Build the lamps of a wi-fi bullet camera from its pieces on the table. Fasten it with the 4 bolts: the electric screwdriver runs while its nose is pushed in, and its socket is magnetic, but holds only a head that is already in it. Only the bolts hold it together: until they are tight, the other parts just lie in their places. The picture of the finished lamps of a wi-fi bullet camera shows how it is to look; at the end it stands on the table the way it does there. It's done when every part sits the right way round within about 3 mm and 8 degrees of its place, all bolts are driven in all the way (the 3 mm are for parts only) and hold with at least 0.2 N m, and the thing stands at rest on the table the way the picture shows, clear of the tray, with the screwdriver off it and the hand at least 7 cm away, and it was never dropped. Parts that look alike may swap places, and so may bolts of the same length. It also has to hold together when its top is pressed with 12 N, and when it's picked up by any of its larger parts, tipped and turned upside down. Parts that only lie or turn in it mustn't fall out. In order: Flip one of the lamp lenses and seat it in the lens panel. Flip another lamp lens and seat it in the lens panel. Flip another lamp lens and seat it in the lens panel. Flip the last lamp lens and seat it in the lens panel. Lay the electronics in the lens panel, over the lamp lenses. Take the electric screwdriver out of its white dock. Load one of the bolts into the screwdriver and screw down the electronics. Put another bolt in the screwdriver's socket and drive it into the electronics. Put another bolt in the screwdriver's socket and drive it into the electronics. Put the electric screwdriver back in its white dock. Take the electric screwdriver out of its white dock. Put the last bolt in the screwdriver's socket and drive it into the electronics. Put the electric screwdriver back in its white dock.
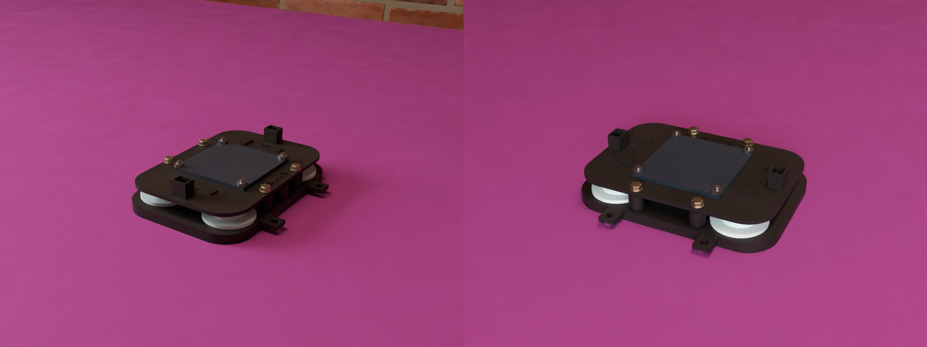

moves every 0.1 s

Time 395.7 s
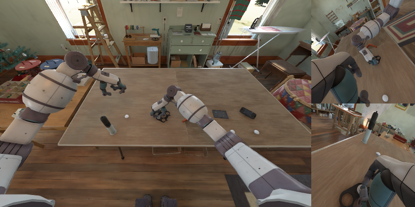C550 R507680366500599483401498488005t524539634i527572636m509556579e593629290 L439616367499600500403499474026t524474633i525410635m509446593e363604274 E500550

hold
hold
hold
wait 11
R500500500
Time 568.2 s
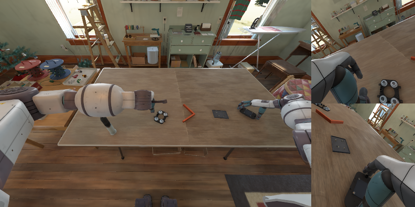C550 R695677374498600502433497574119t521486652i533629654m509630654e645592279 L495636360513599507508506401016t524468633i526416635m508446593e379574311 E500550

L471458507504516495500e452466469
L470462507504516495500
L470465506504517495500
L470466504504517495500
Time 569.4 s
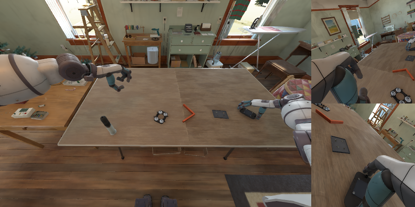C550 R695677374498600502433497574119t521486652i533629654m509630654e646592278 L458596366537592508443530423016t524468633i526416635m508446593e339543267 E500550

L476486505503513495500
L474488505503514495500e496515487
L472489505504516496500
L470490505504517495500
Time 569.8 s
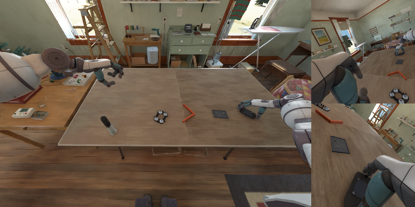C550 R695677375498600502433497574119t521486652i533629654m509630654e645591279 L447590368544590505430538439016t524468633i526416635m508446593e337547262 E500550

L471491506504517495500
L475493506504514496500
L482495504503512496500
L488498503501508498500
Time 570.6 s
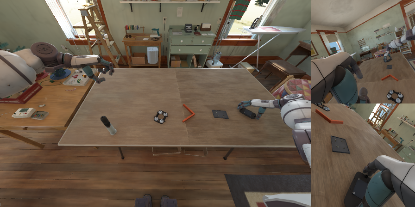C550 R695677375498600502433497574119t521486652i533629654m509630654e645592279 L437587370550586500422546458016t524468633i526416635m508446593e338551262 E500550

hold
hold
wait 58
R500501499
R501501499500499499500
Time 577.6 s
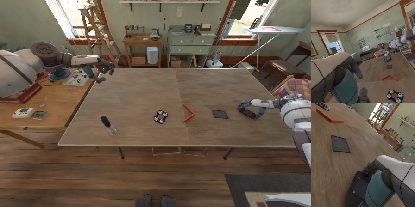C550 R695678375499600502433498574112t522491653i534624655m509624654e645591280 L437587371550587500422546458016t524468633i526416635m508446593e338551263 E500550

Rt500510502i500497501m500499500
Rt500513502i499495501m500497500
hold
Rm500495501
Rt500509501i500495501
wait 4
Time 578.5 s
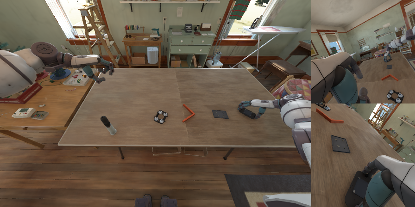C550 R695678375499600502433498574109t521495653i534624655m509624655e645591280 L437587371550587500422546458016t524468633i526416635m508446593e338551263 E500550

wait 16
Rt499509502
hold
hold
hold
Rt500510501
hold
hold
hold
Ri500495501
hold
Rt501509502
hold
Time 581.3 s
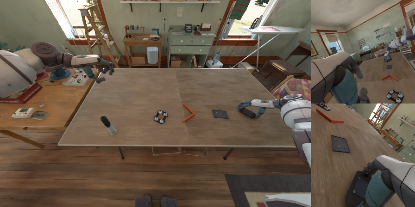C550 R695678375499600502433498574109t521495653i534624655m509624655e645591280 L437587371550587500422546458016t524468633i526416635m508446593e338551263 E500550

hold
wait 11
R500499500
R500495500
R500490500
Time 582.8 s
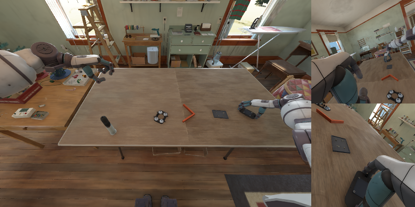C550 R695677374499600502433498574109t522495654i534624655m509624655e646592279 L437587371550587500422546458016t524468633i526416635m508446593e338551263 E500550

R497483501500502500500m500496500 L500500499
R493477502500504500500e516505468
R485472503500507500500
R476470506500511501500
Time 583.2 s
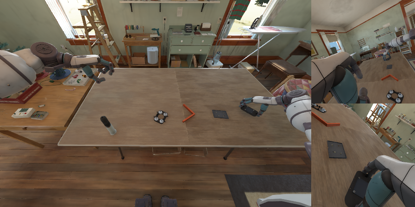C550 R692667375500600501437499578109t522495654i534624655m509624655e652593266 L437587370550586500422546458016t524468633i526416635m508446593e337551262 E500550

R469468509501513501500
R465467512501515501500
R461471512501515501500
R459475511501515501500
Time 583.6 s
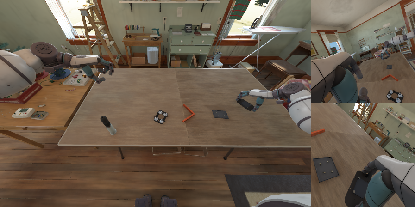C550 R678654380500600501455499589109t522495654i534624655m509624655e658592252 L437587370550586500422546458016t524468633i526416635m508446593e338551262 E500550

R456483510501513501500
R454488510501512501500
R452495511501511501500e502499494
R451498511501510500500
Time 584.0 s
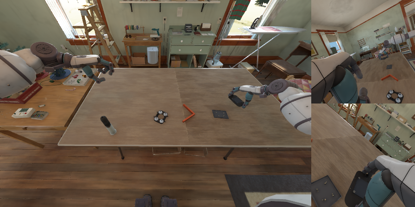C550 R658649384500600502472498596109t522495654i534624655m509624655e660591247 L437587370550586500422546458016t524468633i526416635m508446593e337551263 E500550

R450500509501510500500
R450502506501510501500
R451501504500509501500 L500500500
R452500503500509501500
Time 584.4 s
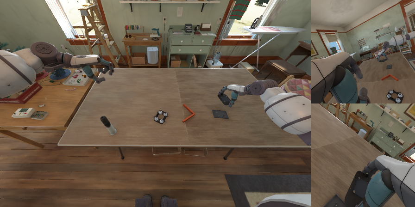C550 R637649387500600502487498599109t522495654i534624655m509624655e657595248 L437587370550587500422546458016t524468633i526416635m508446593e338551262 E500550

R452499503501509500500
R451501503500508500500
R451502501500508500500i500495501
R452500499500507500500
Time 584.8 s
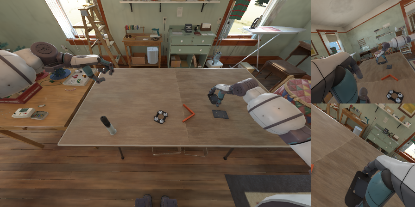C550 R616650388499600502500498600109t522495654i534623655m509624655e651604251 L437587370550587500422545458016t524468633i526416635m508446593e338551262 E500550

R452499498500507500500
R452497498500507500500
R451499498500507500500
R451499498500507499500
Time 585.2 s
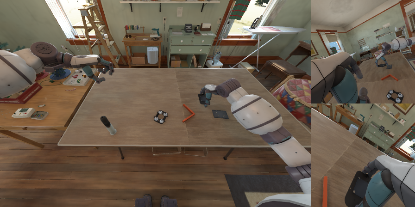C550 R595649387499600503511497599109t522495654i534623655m509624655e642613257 L437587370550587500422545458016t524468633i526416635m508446593e337551263 E500550

R450500497499507499500
R450500496499507500500
R451501494500507500500
R451502493500506500500
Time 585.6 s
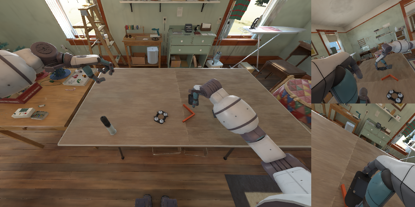C550 R574649385500600502522498598109t522495654i534623655m509624655e630623264 L437587370550587500422545458016t524468633i526416635m508446593e338551262 E500550

R451501490500505500500e470516515
R453499489500506499500
R453498488500506499500
R451499489499506500500
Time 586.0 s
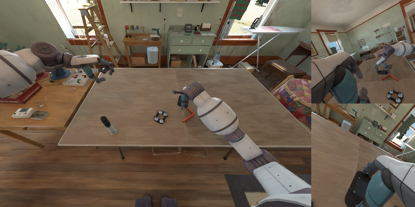C550 R556649382500600503529497596109t522495654i534623655m509624655e616630269 L437587370550587500422546458016t524468633i526416635m508446593e338551263 E500550

R451502489499506500500e465514515
R453506487499505500500
R457515486500505500500
R461522486500505500500
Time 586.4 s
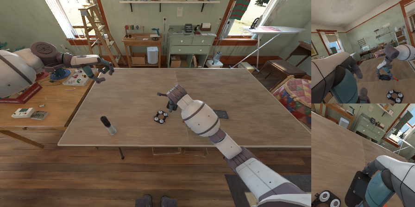C550 R534652375500600502538498592109t522495654i534623655m509624655e601636273 L437587370550587500422546458016t524468633i526416635m508446593e338551262 E500550

R464528485500504499500
R465529485500504499500e475512494
R469529486500503500500
R475527488500503500500
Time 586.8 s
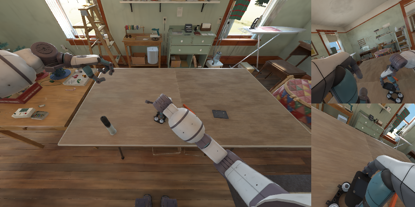C550 R519664370501600502544498590109t522495654i534623655m509624655e590642271 L437587370550587500422546458016t524468633i526416635m508446593e338551263 E500550

R484524491
R490515495500501500500
R495508498
R497505499
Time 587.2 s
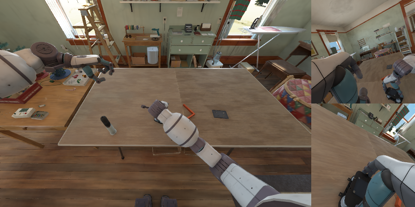C550 R514672367501600502546498589109t522495654i534623655m509624655e585645268 L437587370550587500422546458016t524468633i526416635m508446593e338551263 E500550

hold
hold
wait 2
Ri499494501
hold
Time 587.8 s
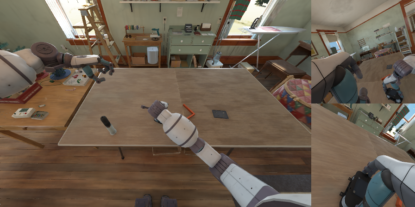C550 R513672367501600502546498589109t522495654i534623655m509624655e585645268 L437587370550587500422546458016t524468633i526416635m508446593e338551263 E500550

hold
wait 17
R500502499500501499500
R500504498
R500507498501501499500
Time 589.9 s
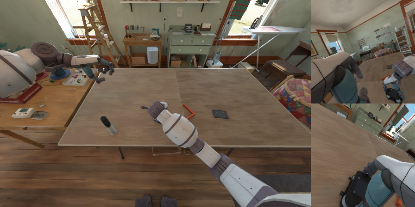C550 R513673367502600502547498588109t522495654i534623655m509624655e585645268 L437587370550587500422546458016t524468633i526416635m508446593e338551263 E500550

R501507499501501499500
R501505500
R501503500
hold
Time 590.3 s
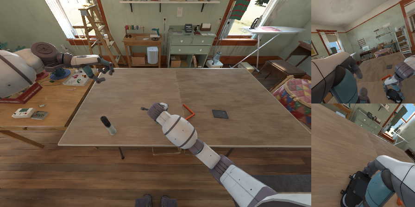C550 R514676366503600502547497588109t522495654i534623655m509624655e585646267 L437587370550587500422546458016t524468633i526416635m508446593e338551263 E500550

R500500500
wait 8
Ri500494501
Rm499496500
hold
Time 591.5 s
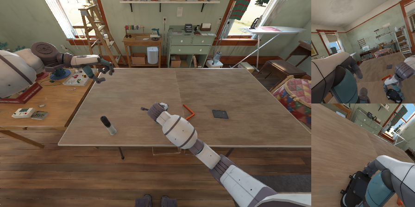C550 R514676366503600502547497588109t522494654i534623655m508623655e585646266 L437587370550587500422546458016t524468633i526416635m508446593e338551263 E500550

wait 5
Rt500509501
Rm500496500
hold
hold
Ri500495502
hold
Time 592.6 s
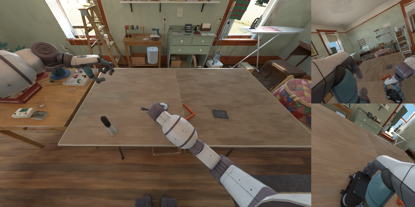C550 R514676366503600502547497588109t522494653i534623655m508623654e585646266 L437587370550587500422546458016t524468633i526416635m508446593e338551263 E500550

R499501500
R498502500e501499503
R499504500
R500503500
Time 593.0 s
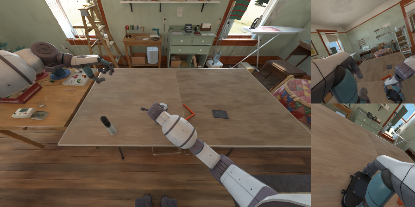C550 R513676366503600503547496588109t522494653i534623655m508623654e585646267 L437587370550587500422546458016t524468633i526416635m508446593e338551262 E500550

R500502500
R500501500
hold
hold
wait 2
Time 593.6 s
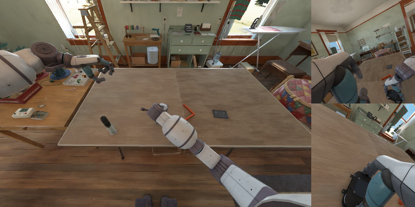C550 R513677366503600503547496588109t522494653i534623655m509623655e585646267 L437587370550587500422546458016t524468633i526416635m508446593e338551263 E500550

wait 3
Rm501496501
hold
hold
Rm500496500
hold
Rt500508501i499497500m500496500
Rt500509501
Ri500496500
hold
hold
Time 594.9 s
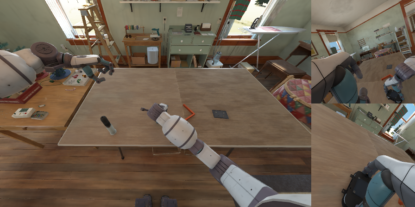C550 R513677366503600502547497588105t521497653i534622655m509622655e585646267 L437587370550587500422546458016t524468633i526416635m508446593e338551262 E500550

hold
hold
hold
hold
hold
hold
hold
hold
hold
hold
hold
hold
hold
hold
hold
hold
hold
hold
Rt500508501
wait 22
Ri500495501
hold
Rt500505501i500497501m500497500
Rt500501500i500499500m500499500
Rt500499500i500501500m500501500
hold
Rt500499500i500501500m500501500
Ri500501500m500502500
Rt500497500m500504500
Rt500492499i499503500m500506500
Ri499503500
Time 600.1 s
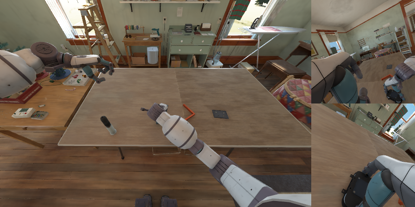C550 R513677366503600502547497588118t521489653i534626655m509628655e585646267 L437587370550587500422546458016t524468633i526416635m508446593e338551262 E500550

Ri500505499
Ri500503499
Rt500499500
hold
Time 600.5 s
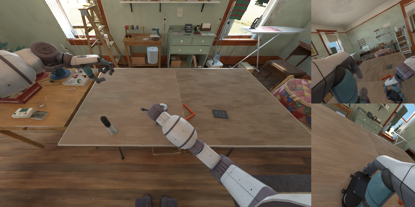C550 R513677366503600502547497588119t521486652i534630654m509630655e585646267 L437587370550587500422546458016t524468633i526416635m508446593e338551262 E500550

hold
hold
R500498500
R500495500
R500490500
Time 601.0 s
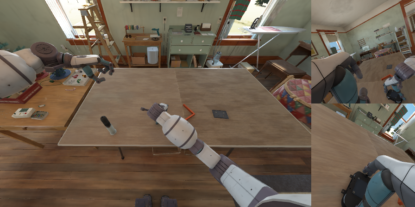C550 R513676366503600502547496588119t521486652i534630654m509630655e585646267 L437587370550587500422546458016t524468633i526416635m508446593e338551262 E500550

R500485500
R500479500
R500476500
R500478501
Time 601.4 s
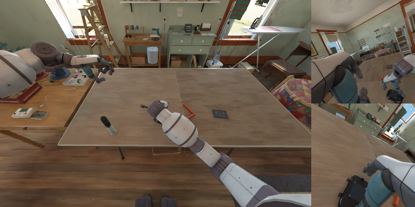C550 R513668366503600503547496588119t521486652i534630654m509630655e585645269 L437587370550587500422546458016t524468633i526416635m508446593e338551262 E500550

R501484501e500496508
R500491500
hold
hold
